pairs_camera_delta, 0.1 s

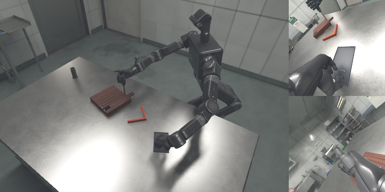R -155 -104 1323, -7 68 -73, -100 -8 2, 0, tips 65 95 80, 22 44 70, 5 43 70, -11 40 69, -29 46 72. L 115 315 1187, 3 76 65, 66 47 -58, 6, tips 17 -32 106, 18 -62 108, 6 -43 74, -9 -40 66, -21 -39 59. Base. Camera 1059, 1 -73 -68

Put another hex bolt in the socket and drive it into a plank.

R: position x=+0 y=+5 z=+3 rotation rx=+0.0 ry=+0.1 rz=-0.1 thumb thumb_x=-1 thumb_y=+1 thumb_z=+0 index index_x=+0 index_y=+1 index_z=-3 middle middle_x=+0 middle_y=+1 middle_z=-4 ring ring_x=+0 ring_y=+1 ring_z=-3 little little_x=+0 little_y=+0 little_z=-1 | L: position x=+0 y=+0 z=+0 grip=-1 thumb thumb_x=+0 thumb_y=+0 thumb_z=+0 index index_x=+0 index_y=+0 index_z=+0 middle middle_x=+0 middle_y=+0 middle_z=+0 ring ring_x=+0 ring_y=+0 ring_z=+0 little little_x=+0 little_y=+0 little_z=+0 | base forward=+0 left=+0 turn_left=+0.0
